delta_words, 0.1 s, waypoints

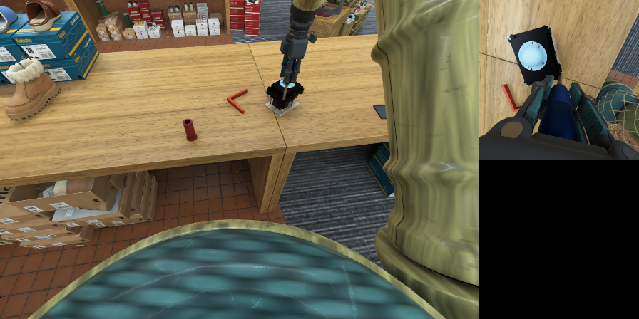R 196 443 742, -1 100 2, 15 2 -99, 31. Base. Camera 656, 0 81 59, 100 0 0

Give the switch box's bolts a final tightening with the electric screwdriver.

R right 2 up 21 tipaway 0 close 31 B500500500
